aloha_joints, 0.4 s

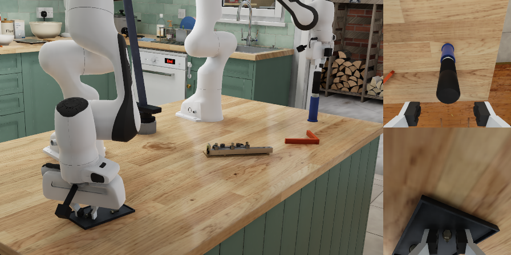R joints -28 29 -10 132 21 30 -169, 430 -667 780, -6 16 -99, -93 -38 0, 20. L joints 16 -10 -56 137 -11 49 -35, 430 666 1015, 0 0 -100, 5 100 0, 62. Camera 1260 -1361 1295, -58 77 -27, 79 61 3
[0.287, -0.170, -0.973, 2.392, -0.187, 0.854, -0.609, 0.77, -0.495, 0.501, -0.181, 2.307, 0.358, 0.522, -2.941, 0.25]

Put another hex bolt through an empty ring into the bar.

[0.287, -0.170, -0.973, 2.392, -0.187, 0.854, -0.609, 0.77, -0.498, 0.506, -0.178, 2.307, 0.360, 0.517, -2.944, 0.00]
